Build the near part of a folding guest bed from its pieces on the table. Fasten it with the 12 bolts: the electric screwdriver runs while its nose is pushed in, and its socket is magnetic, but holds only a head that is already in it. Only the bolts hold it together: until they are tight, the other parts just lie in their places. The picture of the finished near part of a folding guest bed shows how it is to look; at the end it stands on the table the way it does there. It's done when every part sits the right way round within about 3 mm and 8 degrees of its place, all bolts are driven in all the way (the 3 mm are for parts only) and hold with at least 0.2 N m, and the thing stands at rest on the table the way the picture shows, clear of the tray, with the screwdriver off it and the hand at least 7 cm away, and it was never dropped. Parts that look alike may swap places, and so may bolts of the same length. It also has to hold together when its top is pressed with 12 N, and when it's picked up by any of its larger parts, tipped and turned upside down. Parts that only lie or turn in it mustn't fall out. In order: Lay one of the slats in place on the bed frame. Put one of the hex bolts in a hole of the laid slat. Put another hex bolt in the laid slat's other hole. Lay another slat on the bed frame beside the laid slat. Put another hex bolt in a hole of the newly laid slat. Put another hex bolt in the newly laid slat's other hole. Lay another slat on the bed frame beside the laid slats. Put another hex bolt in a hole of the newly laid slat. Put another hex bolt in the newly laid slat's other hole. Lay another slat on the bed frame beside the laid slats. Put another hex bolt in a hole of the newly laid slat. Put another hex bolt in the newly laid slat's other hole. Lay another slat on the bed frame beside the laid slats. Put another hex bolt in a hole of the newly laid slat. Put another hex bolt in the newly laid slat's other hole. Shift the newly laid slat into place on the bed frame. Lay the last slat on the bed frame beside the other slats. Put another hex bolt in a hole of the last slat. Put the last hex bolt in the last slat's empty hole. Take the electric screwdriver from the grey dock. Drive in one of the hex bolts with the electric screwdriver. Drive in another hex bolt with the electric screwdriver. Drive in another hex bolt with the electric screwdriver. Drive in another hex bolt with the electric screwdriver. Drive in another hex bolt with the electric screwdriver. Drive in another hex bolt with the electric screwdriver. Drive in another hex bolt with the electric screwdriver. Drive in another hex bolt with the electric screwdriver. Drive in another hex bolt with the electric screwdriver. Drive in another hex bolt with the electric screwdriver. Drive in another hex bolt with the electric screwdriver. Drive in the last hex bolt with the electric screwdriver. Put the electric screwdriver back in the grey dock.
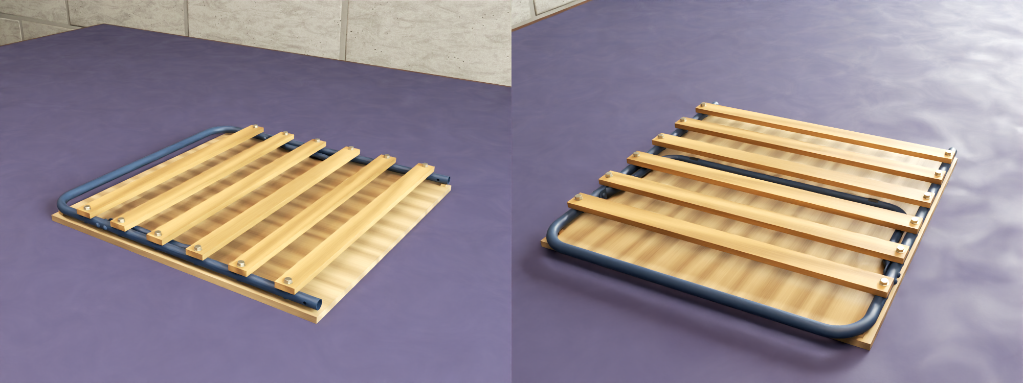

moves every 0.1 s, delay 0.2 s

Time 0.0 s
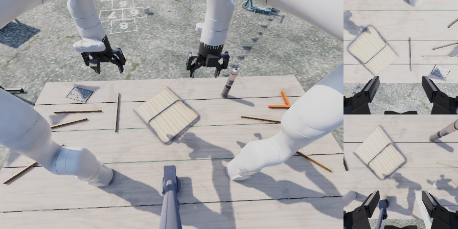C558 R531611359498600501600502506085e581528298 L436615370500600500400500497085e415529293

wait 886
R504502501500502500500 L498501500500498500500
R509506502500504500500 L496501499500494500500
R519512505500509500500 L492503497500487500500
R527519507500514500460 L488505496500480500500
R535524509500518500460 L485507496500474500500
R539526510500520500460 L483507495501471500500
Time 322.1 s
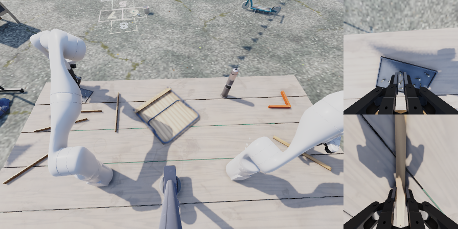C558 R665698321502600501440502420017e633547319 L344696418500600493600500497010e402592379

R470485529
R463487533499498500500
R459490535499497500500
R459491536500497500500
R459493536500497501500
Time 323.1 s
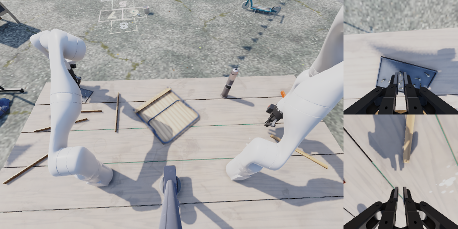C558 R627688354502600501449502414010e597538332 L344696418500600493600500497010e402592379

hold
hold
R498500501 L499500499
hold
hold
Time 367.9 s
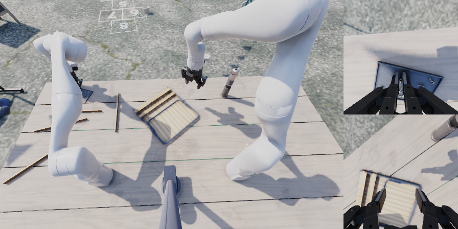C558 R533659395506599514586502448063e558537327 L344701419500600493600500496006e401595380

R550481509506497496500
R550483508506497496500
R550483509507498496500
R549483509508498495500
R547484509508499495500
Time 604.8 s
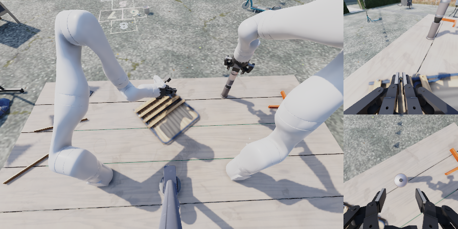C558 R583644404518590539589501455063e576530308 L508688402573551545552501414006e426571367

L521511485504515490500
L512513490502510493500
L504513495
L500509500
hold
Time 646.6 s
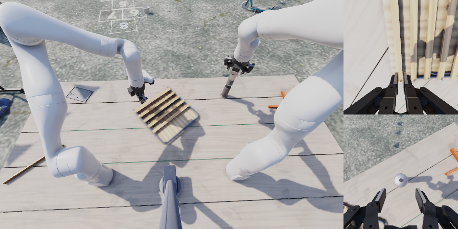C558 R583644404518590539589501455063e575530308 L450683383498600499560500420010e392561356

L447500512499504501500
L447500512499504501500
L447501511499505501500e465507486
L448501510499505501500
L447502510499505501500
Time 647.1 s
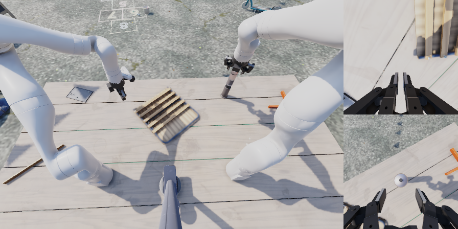C558 R583644404518590539589501455063e575530308 L422683388497600498553500415010e372563348

L448502511499506500500e469512488
L447503512498506500500
L447502513498506500500
L446502512497507501500
L446502510497507501500e476518493
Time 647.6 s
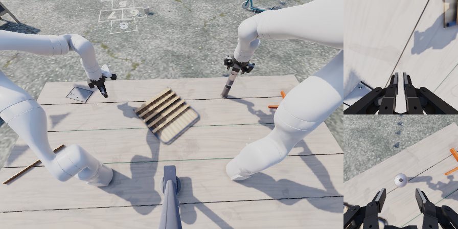C558 R583644404518590539589501455063e575530308 L394684394497600496544498410010e356569342

L448503510497507500500
L448506510497507500500
L448508511497508500500
L447509512498508500500
L450511512498508500500e484525503
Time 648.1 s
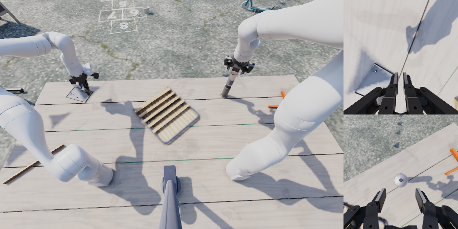C558 R583644404518590539589501455063e575530308 L366686400496599491531492405010e345579339

L455512511498508500500
L465514508498507500500
L475514506499505500500
L487515503
L494512501499501501500
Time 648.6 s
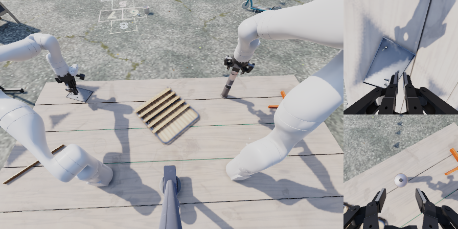C558 R583644404518590539589501455063e575530308 L345692405496599488519489402010e339590341

L499506501
hold
hold
hold
hold
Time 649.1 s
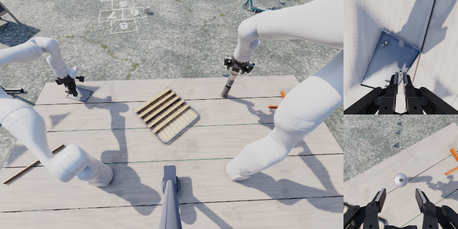C558 R583644404518590539589501455063e575530308 L344696405496599487518488402010e339593342

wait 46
L500502500
L501507499
L502511498
L502511499
L501507500
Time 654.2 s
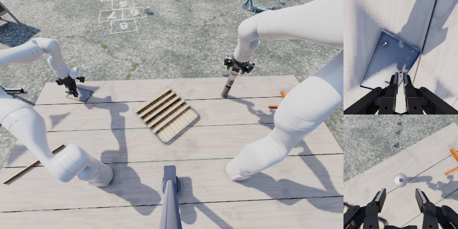C558 R583644404518590539589501455063e575530309 L344698405496599487518488402010e338594343

L501505500
L500503499
L499502500
hold
L500501500500500500497
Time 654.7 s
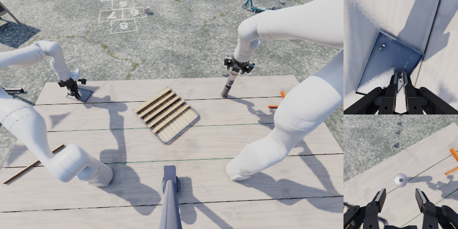C558 R583644404518590539589501455063e575530308 L344700405495599487518488402010e338595343

hold
hold
L500501499500500500497
hold
hold
L500501500
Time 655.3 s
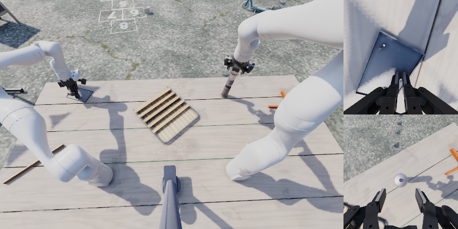C558 R583644404518590539589501455063e575530309 L344701405495599487518488402006e338594343

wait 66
L500499500
L500494500
L500484499e499494495
L499470498501500500500
L499460494501501500500
L501453489
L502451483500502499500
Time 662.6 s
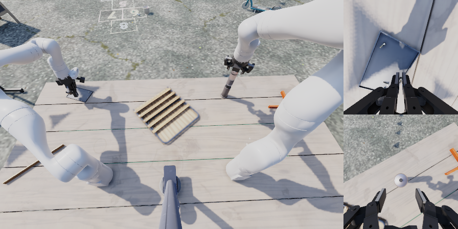C558 R583644404518590539589501455063e575530308 L344692404495599488518489402006e339588339

L502452476501503499500e501470470
L503456471501504499500
L504459467501505498500
L506461463500505498500
L507465459500505498500e503474457
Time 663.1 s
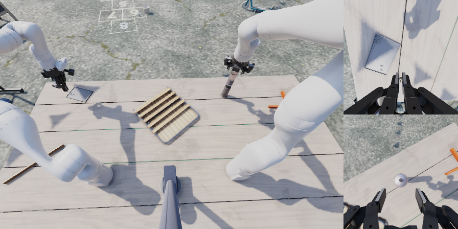C558 R583644404518590539589501455063e575530309 L345668393496599490512491401006e340572323

L510467457500506497500
L510469456500506496500
L511470455500506496500
L514473454500506496500e508483452
L517476454500507495500
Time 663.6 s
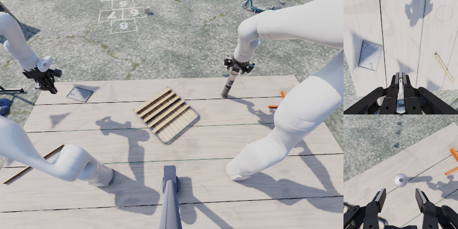C558 R583644404518590539589501455063e575530309 L350650371499600492502492400006e344558299

L520480455500507494500
L523481455500507493500
L526482454500507492500
L528484455499507491500e506500458
L532487458499507490500
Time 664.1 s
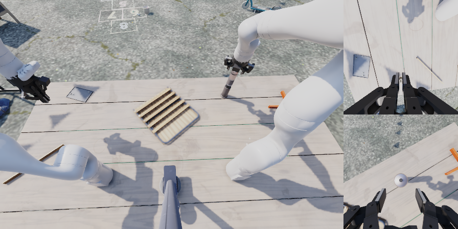C558 R583644404518590539589501455063e575530309 L360638348507600493488494401006e350552273

L536489462498507489500
L541490466498507487500
L546492470497507486500
L549496475496507485500
L551500481496506484500
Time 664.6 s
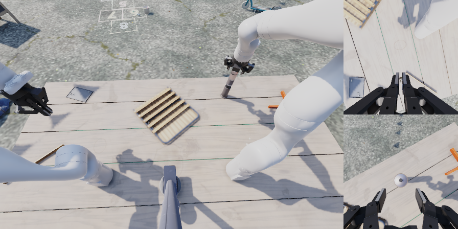C558 R583644404518590539589501455063e575530309 L379632328523597490475496403006e351554258

L553504487495505483500
L555506492495505483500e486507519
L555510498495504484500
L553512503495503484500
L551515506495502484500
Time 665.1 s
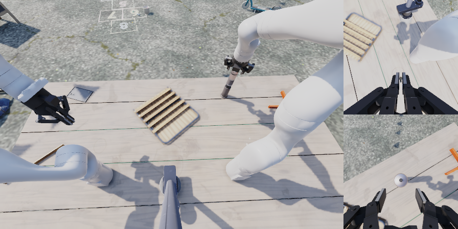C558 R583644404518590539589501455063e575530308 L406634320546586479464496407006e346557265

L551517509495502484500
L550519513496502485500
L549520516496501486500
L547523518496500486500
L545525518496500487500
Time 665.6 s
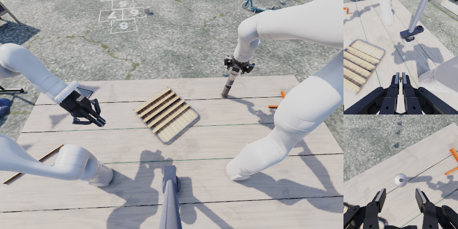C558 R583644404518590539589501455063e575530308 L433643324564570469458498409006e336566293

L543528520496500487500
L541530521496499488500
L539534520496499489500
L536537519497499490500
L534541517498499492500
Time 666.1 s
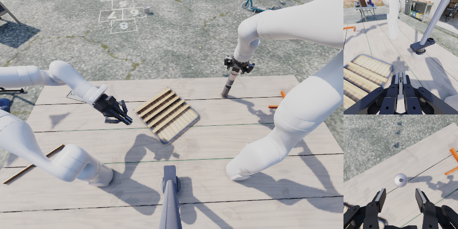C558 R583644404518590539589501455063e575530308 L456657333577551462457499410006e332590330

L530544516498499493500
L524546513498499494500
L517546510499499496500
L510542506500499498500
L505535503
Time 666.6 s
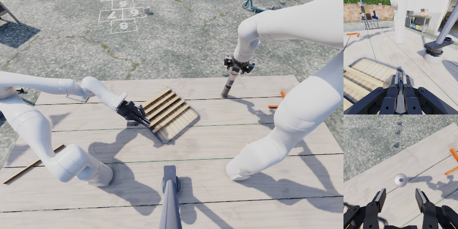C558 R583644404518590539589501455063e575530308 L471679341584537460457500410006e336621350

L502526501
L501516500
L500508500
hold
hold
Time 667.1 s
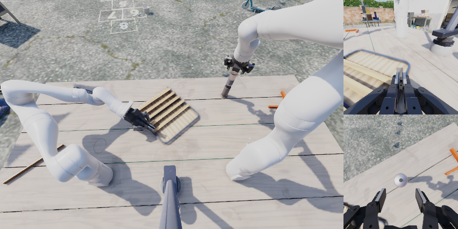C558 R583644404518590539589501455063e575530308 L473693342584536461457501410006e337631353

hold
hold
hold
hold
hold
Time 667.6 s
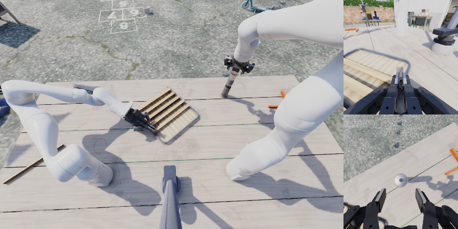C558 R583644404518590539589501455063e575530309 L473693342584537461458501409006e337631353

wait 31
L499501501
L498503501
L498505501
L500505499
L502504499
L501503499
L499502500
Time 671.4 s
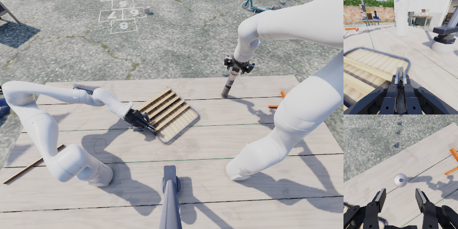C558 R583644404518590539589501455063e575530308 L473695342584537461458501409006e337632353

L499502501
hold
hold
hold
hold
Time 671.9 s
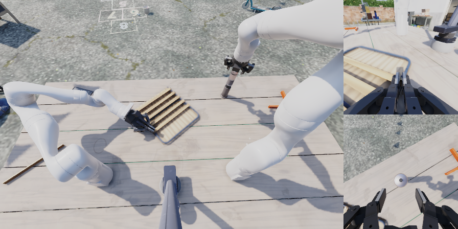C558 R583644404518590539589501455063e575530308 L473696342584537461458501409006e337633353

hold
hold
hold
hold
hold
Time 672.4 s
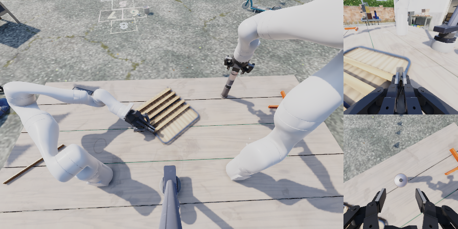C558 R583644404518590539589501455063e575530308 L473696342584537461457501409006e337633353

hold
hold
hold
hold
hold
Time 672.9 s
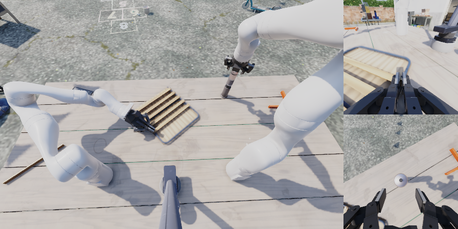C558 R583644404518590539589501455063e575530308 L473696342584537461457501409006e337633353

hold
hold
hold
hold
hold
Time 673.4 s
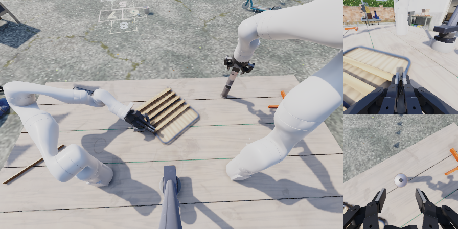C558 R583644404518590539589501455063e575530308 L473696342584537461457501409006e337633353

hold
hold
hold
hold
hold
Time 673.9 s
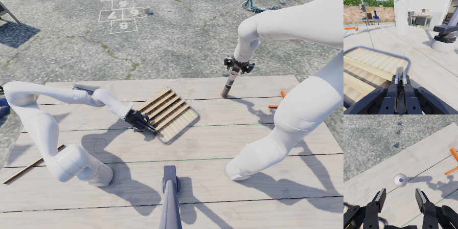C558 R583644404518590539589501455063e575530308 L473696342584537461457501409006e337633353

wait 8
L500500500500500500504
hold
hold
hold
L500497500
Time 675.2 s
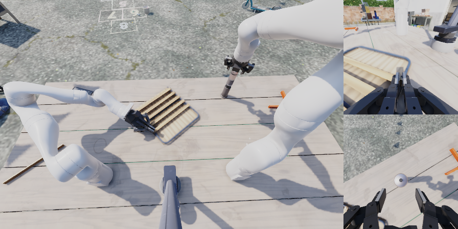C558 R583644404518590539589501455063e575530308 L473696342584537461457501409010e337633353

L500491500
L496486502501500501500
L489484506502499505500
L478485511504497509500
L466487517506493514500
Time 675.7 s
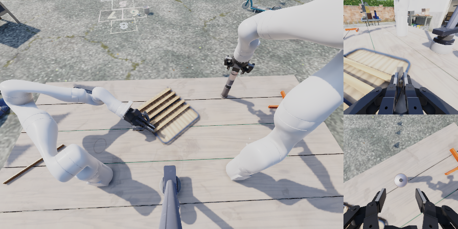C558 R583644404518590539589501455063e575530308 L471691343583540462458501409010e336626352

L456490522507489518500
L451492524507486520500
L449495525505483520500
L449497526504479520500
L450498525502477519500e525431459
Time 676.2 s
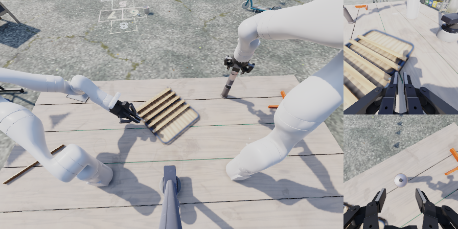C558 R583644404518590539589501455063e575530309 L448686354572567484478501403010e335587333

L452498525501474517500
L454499524499473515500
L456498523498472514500
L457498522497471513500
L461498520496471512500
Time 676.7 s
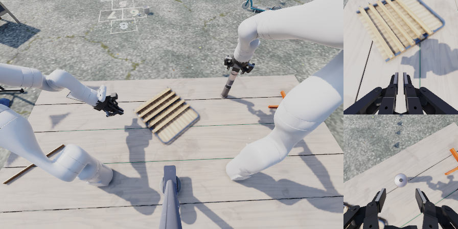C558 R583644404518590539589501455063e575530308 L423685366549586512524500403010e351557316

L464499519495470510500
L466499519495470508500
L467500518495470507500
L469500517495470507500
L470500515494470506500
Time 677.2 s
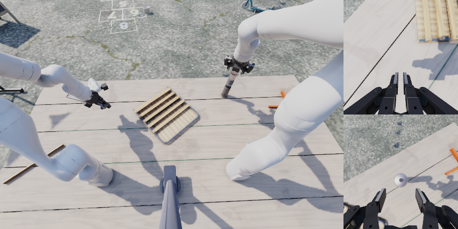C558 R583644404518590539589501455063e575530308 L404684376524594524571499429010e372544316

L472499514494470504500
L474499512494470503500
L475500512494470503500
L475501512494471502500
L476501511494470501500
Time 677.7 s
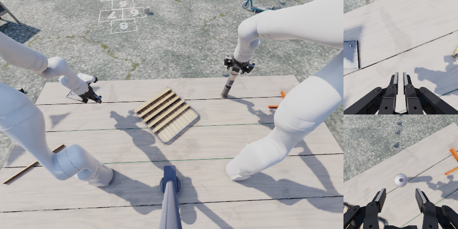C558 R583644404518590539589501455063e575530308 L390684383506598521597499477010e388540323

L476502511495469501500
L477502511495469501500
L477503510495469500500
L477502511496469499500
L477503511496469499500
